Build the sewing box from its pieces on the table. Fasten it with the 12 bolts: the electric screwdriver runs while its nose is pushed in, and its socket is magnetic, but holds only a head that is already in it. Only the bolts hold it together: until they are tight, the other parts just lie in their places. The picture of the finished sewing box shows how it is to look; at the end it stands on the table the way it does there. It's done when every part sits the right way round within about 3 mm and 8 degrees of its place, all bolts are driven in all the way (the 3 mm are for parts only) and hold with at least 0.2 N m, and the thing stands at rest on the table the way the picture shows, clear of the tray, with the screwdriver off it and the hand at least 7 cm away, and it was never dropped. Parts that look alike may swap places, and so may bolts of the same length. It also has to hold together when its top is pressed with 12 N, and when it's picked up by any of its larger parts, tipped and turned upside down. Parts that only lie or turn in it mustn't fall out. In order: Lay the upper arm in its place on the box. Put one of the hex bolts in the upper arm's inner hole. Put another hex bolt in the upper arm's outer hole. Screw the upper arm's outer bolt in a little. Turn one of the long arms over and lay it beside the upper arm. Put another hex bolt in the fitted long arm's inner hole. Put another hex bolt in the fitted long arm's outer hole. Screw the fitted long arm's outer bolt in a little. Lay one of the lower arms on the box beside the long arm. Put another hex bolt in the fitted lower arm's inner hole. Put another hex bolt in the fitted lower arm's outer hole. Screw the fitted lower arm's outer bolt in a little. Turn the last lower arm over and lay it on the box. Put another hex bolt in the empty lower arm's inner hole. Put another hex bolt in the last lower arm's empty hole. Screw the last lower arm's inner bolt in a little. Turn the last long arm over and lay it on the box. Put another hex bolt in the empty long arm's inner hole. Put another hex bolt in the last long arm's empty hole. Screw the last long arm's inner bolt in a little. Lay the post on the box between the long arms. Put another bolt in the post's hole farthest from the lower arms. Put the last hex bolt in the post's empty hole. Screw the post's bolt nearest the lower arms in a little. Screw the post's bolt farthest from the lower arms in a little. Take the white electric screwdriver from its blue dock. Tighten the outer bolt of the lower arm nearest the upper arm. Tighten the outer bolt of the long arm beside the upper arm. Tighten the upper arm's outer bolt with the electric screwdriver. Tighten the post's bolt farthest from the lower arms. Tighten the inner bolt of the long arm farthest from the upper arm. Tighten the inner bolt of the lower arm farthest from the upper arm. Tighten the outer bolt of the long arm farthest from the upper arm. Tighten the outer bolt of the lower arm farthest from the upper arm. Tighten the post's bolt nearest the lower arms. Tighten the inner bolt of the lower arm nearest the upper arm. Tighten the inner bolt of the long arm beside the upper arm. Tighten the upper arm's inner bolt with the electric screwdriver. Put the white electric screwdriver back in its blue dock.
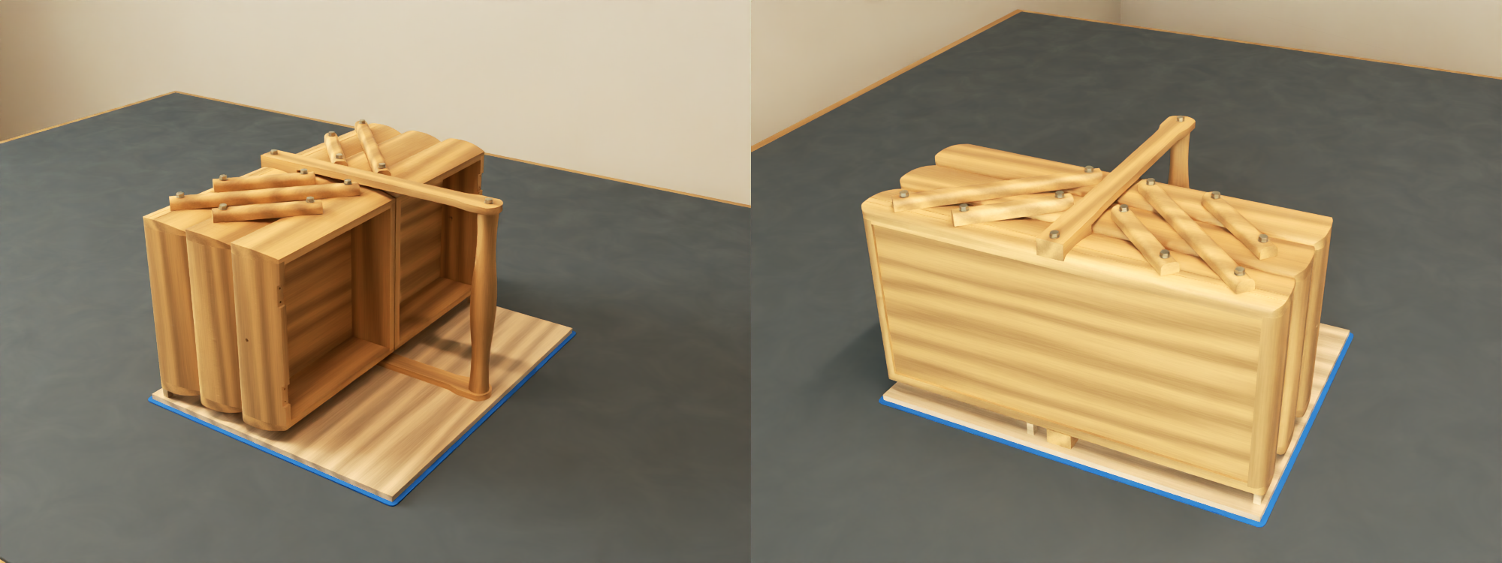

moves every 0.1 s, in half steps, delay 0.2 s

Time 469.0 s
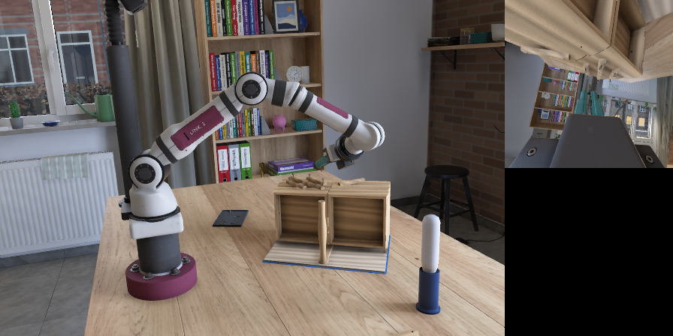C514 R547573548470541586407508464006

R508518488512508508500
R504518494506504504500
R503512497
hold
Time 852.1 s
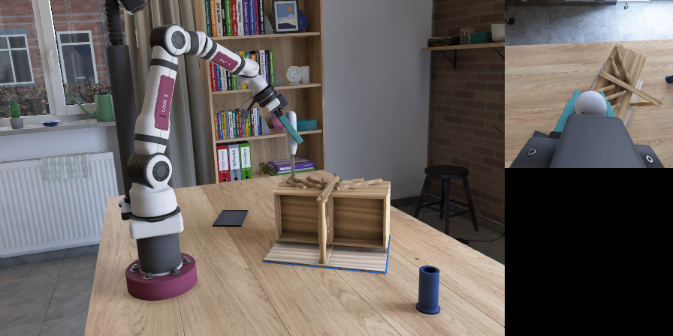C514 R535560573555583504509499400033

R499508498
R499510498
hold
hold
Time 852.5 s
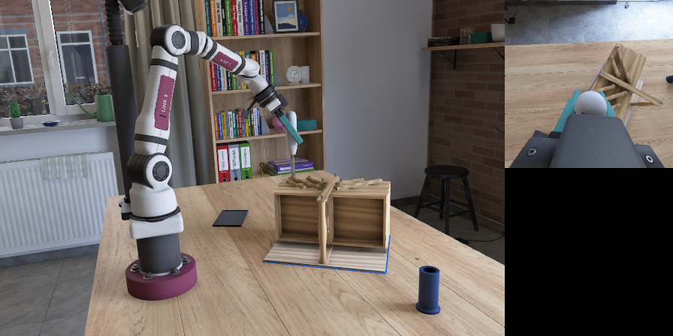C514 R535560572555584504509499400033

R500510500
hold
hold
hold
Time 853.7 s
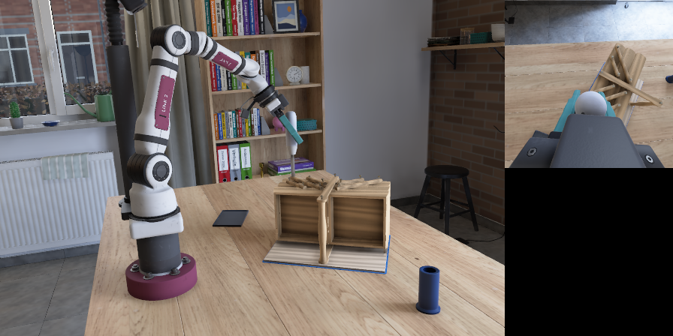C514 R535560573555584504509499400033

hold
hold
hold
hold
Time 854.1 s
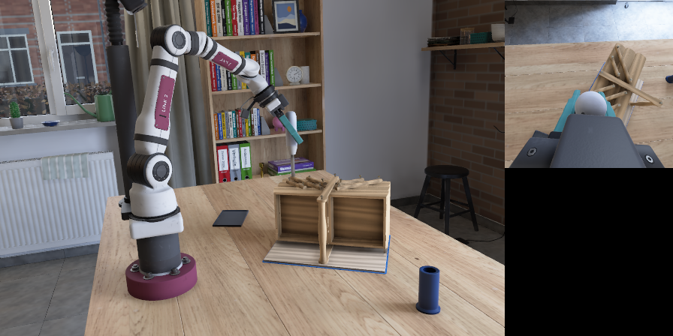C514 R535560573555584504509499400033

hold
R499506498
R499496498
R499486498
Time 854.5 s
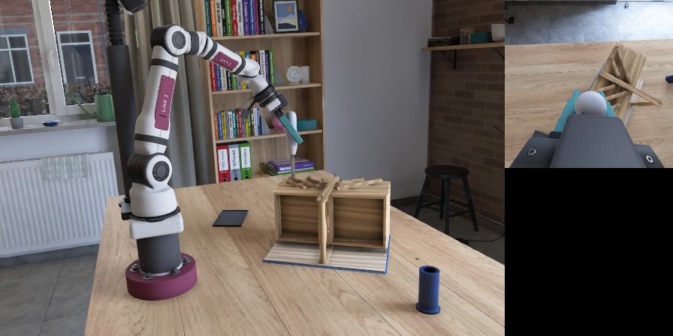C514 R535560573555584504509499400033

R499482498
R496476489
R489478468
R484486455
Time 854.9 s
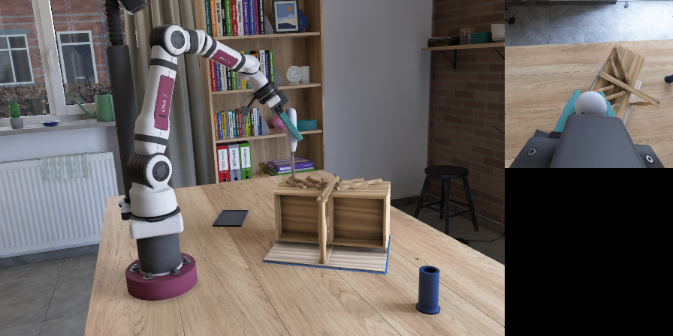C514 R535557572554584504509499400033

R483498451
R487506460
R492508480
R498506494
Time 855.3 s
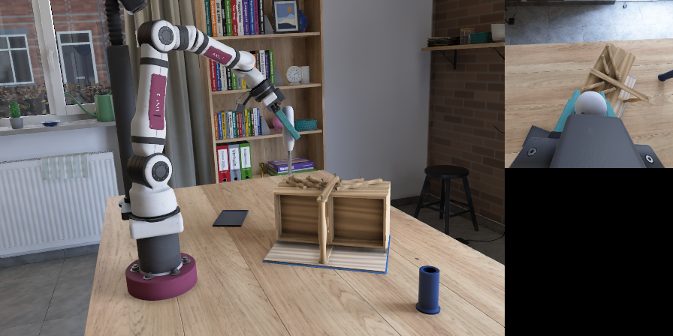C514 R532556563555584504509499400033

hold
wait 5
R500500500
R500502500
R498504501
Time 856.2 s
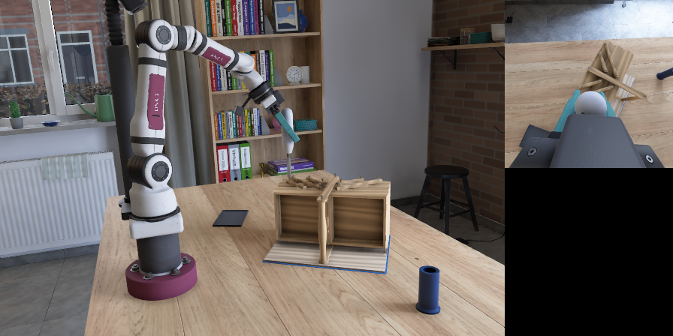C514 R531557562554584504509499400033

R498504501
R498508501
R498510501
R498510501
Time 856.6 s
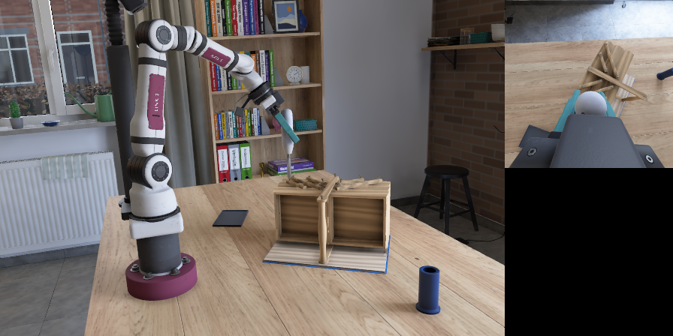C514 R531557562555584504509499400033

hold
hold
hold
R500506500
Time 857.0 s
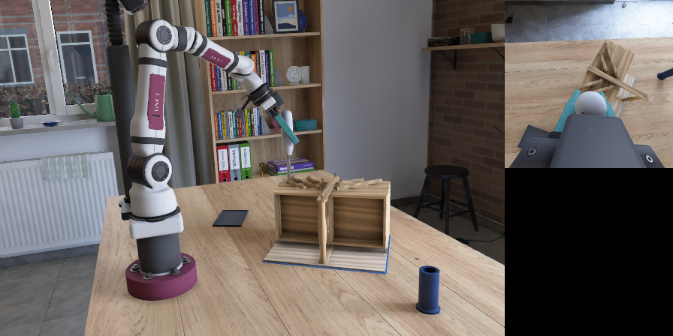C514 R531558562555583504509499400033

R500508500
hold
hold
R499508498
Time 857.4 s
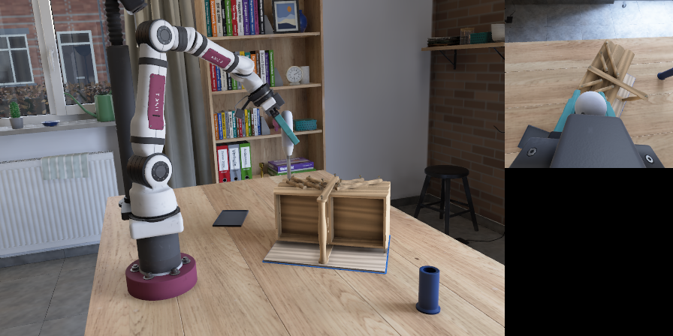C514 R531558562555584504509499400033

hold
hold
hold
hold
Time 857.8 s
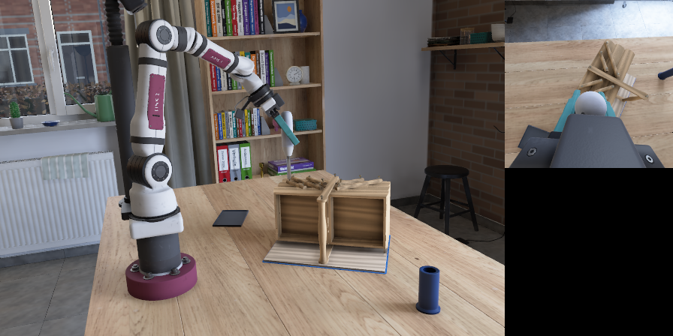C514 R531559562555584504509499400033

hold
hold
R500506500
R500508500
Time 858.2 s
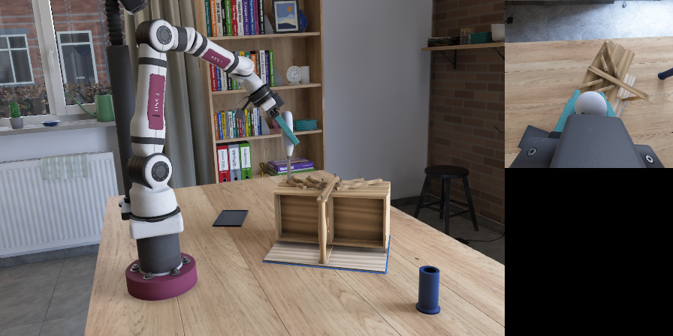C514 R531559562555584504509499400033

R501510502
hold
hold
hold
